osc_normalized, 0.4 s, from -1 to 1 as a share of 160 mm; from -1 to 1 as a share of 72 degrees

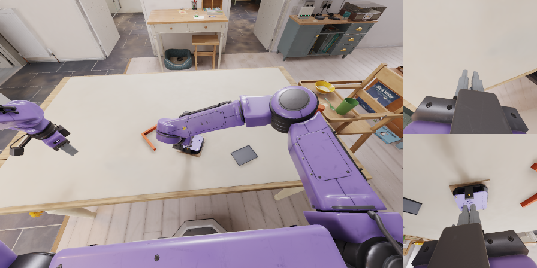R 488 33 102, 36 -19 -91, 34 94 -6, 6. L 468 509 126, -1 0 -100, -63 -78 0, 12. Base. Camera 123 -5 655, 59 -5 -80, -8 -100 0

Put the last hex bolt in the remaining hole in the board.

[0.032, 0.080, -0.222, 0.007, -0.033, -0.010, 1.00, 0.000, 0.000, 0.000, 0.000, 0.000, 0.000, 0.75, 0.000, 0.000, 0.000]
